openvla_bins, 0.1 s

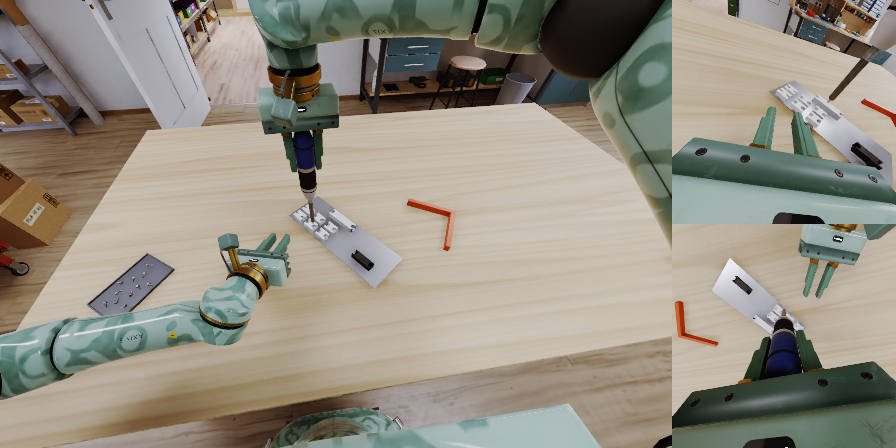R -54 -110 430, 0 62 78, -98 14 -11, 33. L -130 36 548, 21 -50 84, 98 7 -20, 24. Base. Camera 520, 0 -63 -78

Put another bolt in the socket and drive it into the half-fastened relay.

127 128 135 128 108 103 53 110 126 132 115 123 111 35 128 128 128
